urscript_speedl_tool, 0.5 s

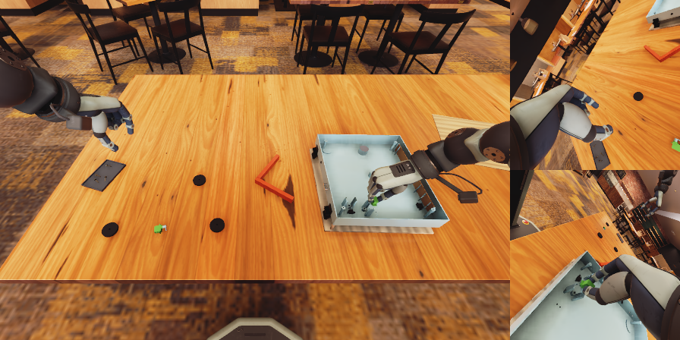R 296 469 300, -8 100 0, -100 -8 1, 0, tips 12 30 104, 13 48 105, 6 38 52, -8 36 47. L -270 306 341, 1 100 0, -25 0 -97, 24, tips 13 -14 104, 13 -65 105, 6 -37 62, -8 -34 55. Base. Head 0 50. Camera 570, 0 77 64, 100 0 0

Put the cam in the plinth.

speedl(in_tool([-0.004, -0.004, 0.015, 0.00, 0.18, 0.01]), a=5) # right
rq_move(255) # right
set_thumb([0.000, 0.000, 0.000]) # right
set_index([0.000, 0.000, 0.000]) # right
set_middle([0.000, 0.000, 0.000]) # right
set_ring([0.000, 0.000, 0.000]) # right
speedl(in_tool([0.000, 0.000, 0.000, 0.00, 0.00, 0.00]), a=5) # left
rq_move(179) # left
set_thumb([0.000, 0.000, 0.000]) # left
set_index([0.000, 0.000, 0.000]) # left
set_middle([0.000, 0.000, 0.000]) # left
set_ring([0.000, 0.000, 0.000]) # left
set_base([0.000, 0.000, 0.000])
set_head([0.00, 0.00])
